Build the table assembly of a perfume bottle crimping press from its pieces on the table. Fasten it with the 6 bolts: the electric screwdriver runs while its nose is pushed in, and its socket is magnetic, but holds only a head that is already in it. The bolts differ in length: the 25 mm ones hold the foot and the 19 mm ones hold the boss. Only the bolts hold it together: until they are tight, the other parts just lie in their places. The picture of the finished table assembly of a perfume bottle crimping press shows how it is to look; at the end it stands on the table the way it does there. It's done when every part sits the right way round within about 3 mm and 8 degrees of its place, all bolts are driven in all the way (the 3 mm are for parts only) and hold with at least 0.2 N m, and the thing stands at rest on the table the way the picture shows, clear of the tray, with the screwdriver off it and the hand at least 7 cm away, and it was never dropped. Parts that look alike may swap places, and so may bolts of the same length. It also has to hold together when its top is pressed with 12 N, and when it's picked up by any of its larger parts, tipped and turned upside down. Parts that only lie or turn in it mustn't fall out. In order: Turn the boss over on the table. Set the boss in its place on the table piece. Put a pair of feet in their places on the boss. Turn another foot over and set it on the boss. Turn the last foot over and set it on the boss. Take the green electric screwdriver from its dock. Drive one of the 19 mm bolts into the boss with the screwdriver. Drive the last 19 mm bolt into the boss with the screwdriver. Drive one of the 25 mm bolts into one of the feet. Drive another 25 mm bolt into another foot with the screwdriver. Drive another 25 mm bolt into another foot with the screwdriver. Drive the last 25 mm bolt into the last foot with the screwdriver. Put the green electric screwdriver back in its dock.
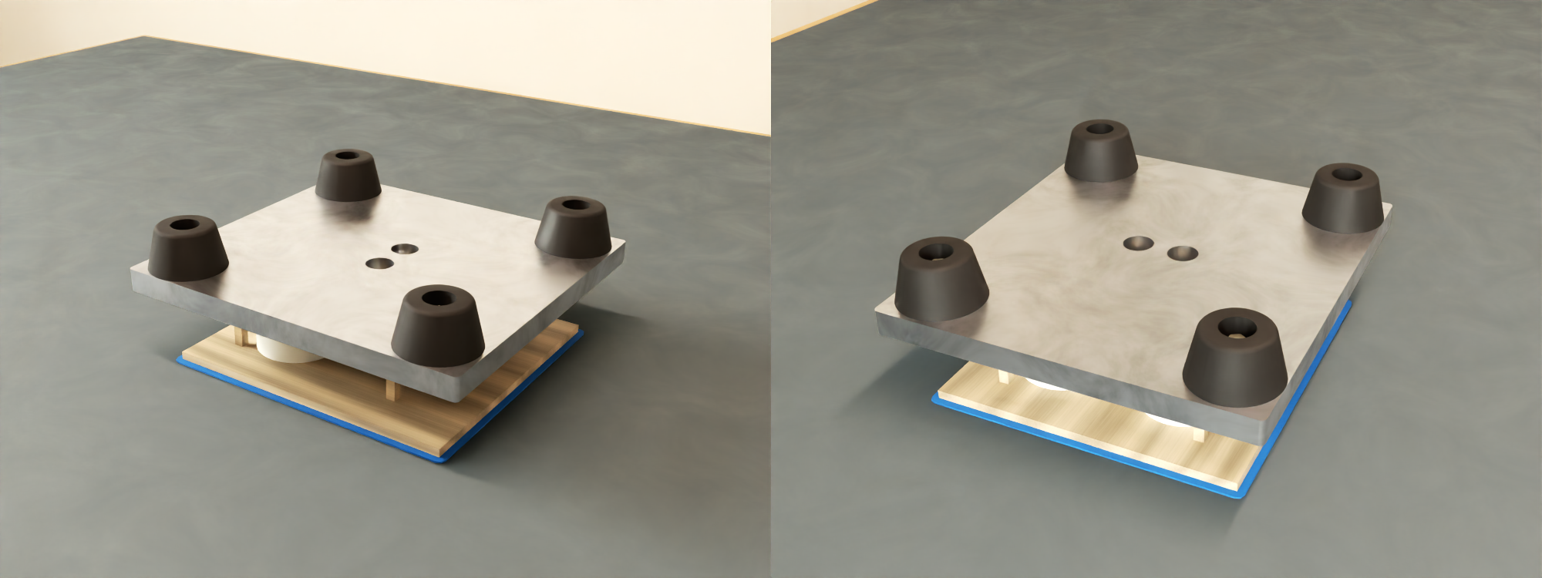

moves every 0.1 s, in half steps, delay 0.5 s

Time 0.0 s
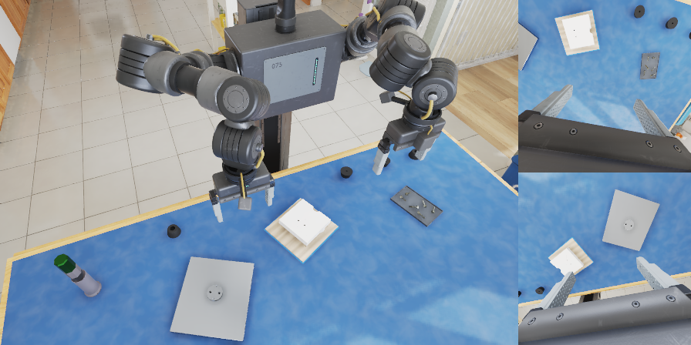C549 R487657355500600500407500464110e440585395 L578642376500600500593500536110e577585440

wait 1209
R500498500 L500498500
hold
R500496500 L500496500
R500494500 L500494500
R500492500 L500492500e503490499
R501492503 L501492503
R501490503 L502490501
R500490500 L500490500e501490498
R500486500 L500486500
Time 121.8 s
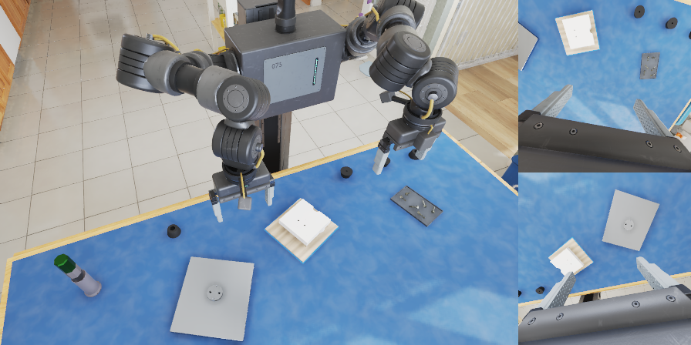C549 R487656355500600500407500464110e441585395 L578641376500600500593500536110e576585440

R500486500 L500486500e504484500
R499486502 L499488502
R500484500e500482500 L500484500e501482498
R500484500 L500482500
R500480500e501478498 L500480500e503480499
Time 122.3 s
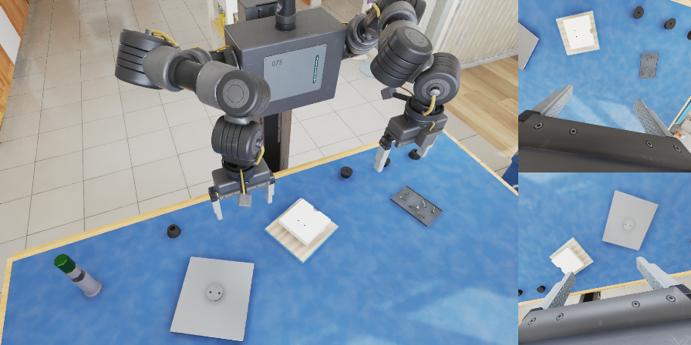C549 R487653355500600500407500464110e440582395 L578638376500600500593500536110e577581440

R500480500 L499482502e503480499
R502478501 L502478501e505476499
R501480503 L502480501e501478498
R500478500 L500478500e500478500
R500476500 L500476500e500476500
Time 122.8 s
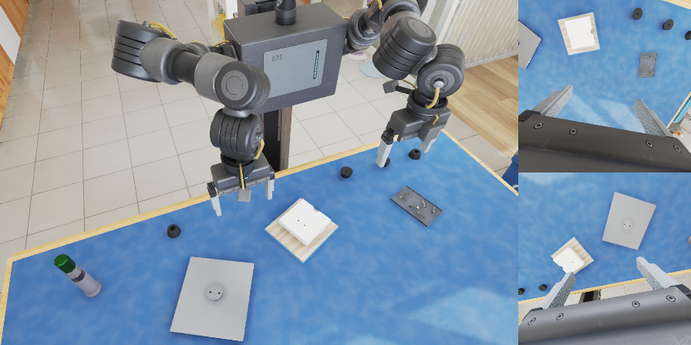C549 R487649355500600500407500464110e441578395 L578634376500600500593500536110e576578440

R500476500 L500474500e500476500
R500474500 L500474500e500474500
R500474500 L499474502e500476500
R500474500 L500474500e500474500
R499472502 L500472500e500474500
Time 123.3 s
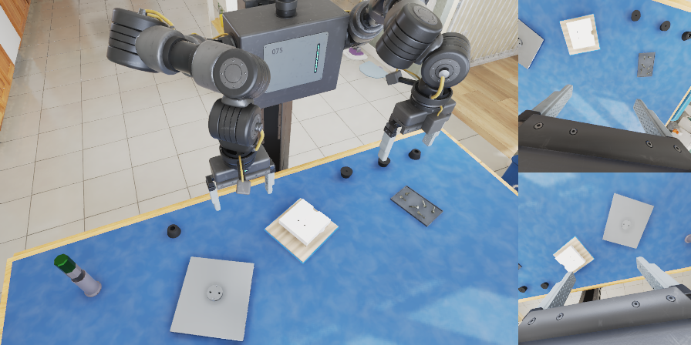C549 R487644355500600500407500464110e440572395 L578629376500600500593500536110e577572440

R499472502 L500472500e500472500
R502472501 L500472500e500472500
R502472501 L501472503e500472500
R500470500 L502472501e500472500
R500470500 L500470500e500470500
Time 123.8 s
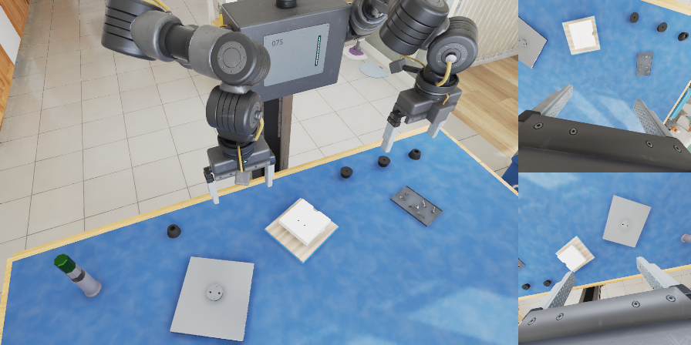C549 R487637355500600500407500464110e440565395 L578622376500600500593500536110e577565440

R500470500 L500470500e500470500
R500472500 L500470500e500470500
R500470500 L500472500e500472500
R500470500 L500470500e500472500
R502470501 L500470500e500470500
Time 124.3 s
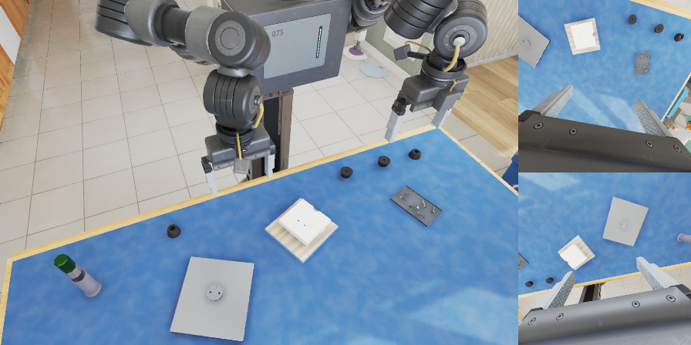C549 R487629355500600500407500464110e440558395 L578614376500600500593500536110e577558440

R501472503 L502470501e502470501
R499472502 L501472503e502472501
R500472500e500472500 L499472502e500472500
R500470500 L500472500e500472500
R500472500 L500472500e500472500
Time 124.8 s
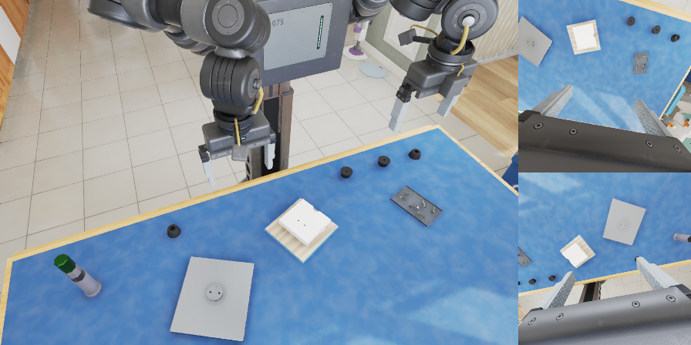C549 R487622355500600500407500464110e441551395 L578607376500600500593500536110e577550440

R500474500 L500474500e500474500
R500474500 L500474500e500476500
R500474500 L500474500e500476500
R499476502 L500476500e500476500
R502476501 L500476500e500476500
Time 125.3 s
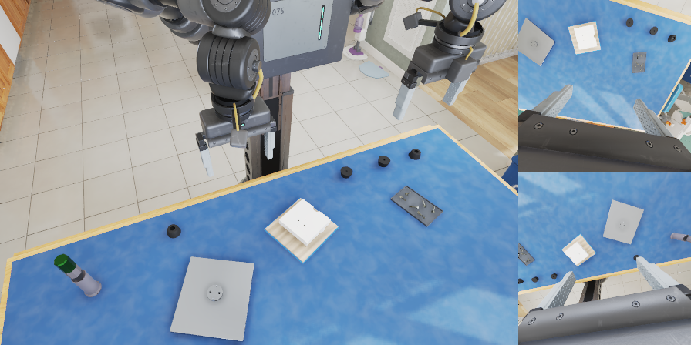C549 R487615355500600500407500464110e441543395 L578600376500600500593500536110e577543440

R502476501 L501478503e500478500
R500478500 L502478501e500478500
R500480500 L500478500e500480500
R500480500 L500480500e500480500
R499480502 L499482502
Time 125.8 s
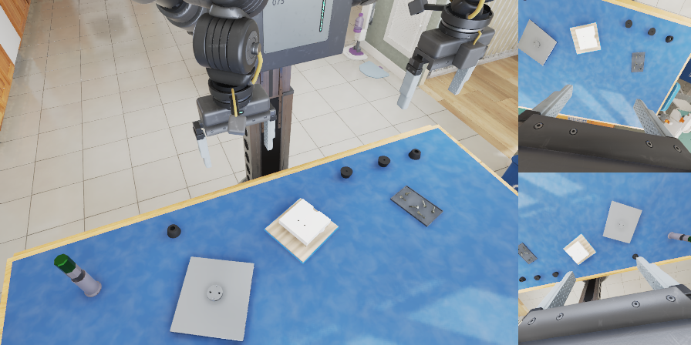C549 R487609355500600500407500464110e440537395 L578594376500600500593500536110e577537440

R499482502e500482500 L500482500e500484500
R502484501 L500482500
R502484501 L502484501e504482498
R500486500 L501488503
R500486500 L500486500e503484499
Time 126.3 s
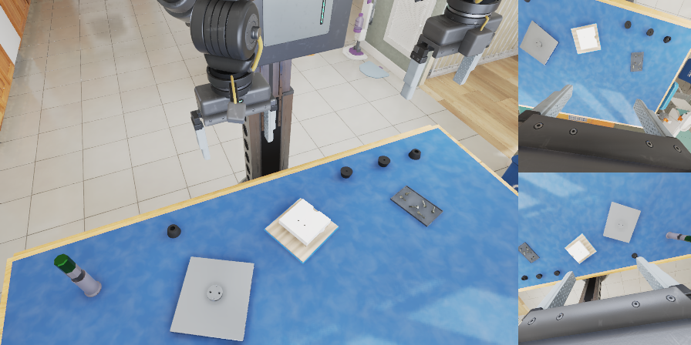C549 R487604355500600500407500464110e441532395 L578589376500600500593500536110e577532440

R500490500 L500490500
R500490500 L500490500
R499492502 L499492502e502492501
R500492500 L500492500
R500494500 L502494501
